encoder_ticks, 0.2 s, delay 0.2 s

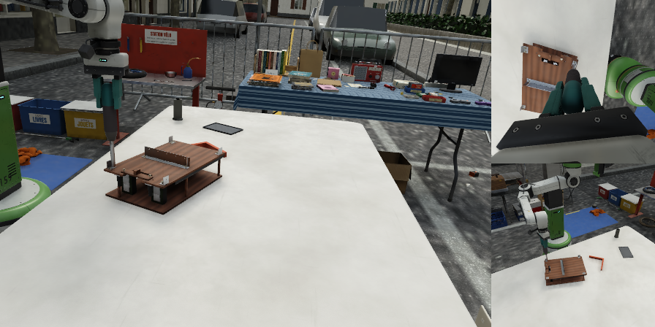R joints 105 82 -99 97 -100 82 76, 601 -378 1015, 1 -2 -100, -99 -13 -1, 32. Torso joints 545. Base. Camera 1051 -1332 1266, -9 93 -36, 99 13 7
3239,2983,923,3152,910,2977,2914,32,545,0,0,2048

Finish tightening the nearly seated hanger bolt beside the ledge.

3239,2990,927,3157,914,2982,2920,0,545,0,0,2048
